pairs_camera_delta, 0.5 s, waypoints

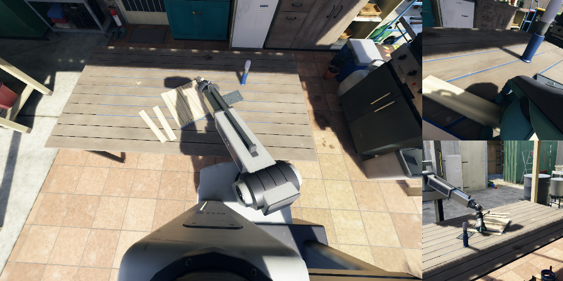R -4 -379 1096, -26 7 96, 86 -44 27, 24, tips 16 18 106, 16 78 105, 7 36 86, -9 31 78, -18 32 70. Base. Camera 884, 0 -36 -93

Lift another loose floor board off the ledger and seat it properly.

position x=-1 y=+1 z=+3 rotation rx=-0.3 ry=-0.4 rz=+0.2 grip=-10 thumb thumb_x=+1 thumb_y=+7 thumb_z=-3 index index_x=+1 index_y=-7 index_z=+0 middle middle_x=+0 middle_y=+0 middle_z=+0 ring ring_x=+0 ring_y=+0 ring_z=-1 little little_x=+0 little_y=+0 little_z=+1 | base forward=+0 left=+0 turn_left=+0.0
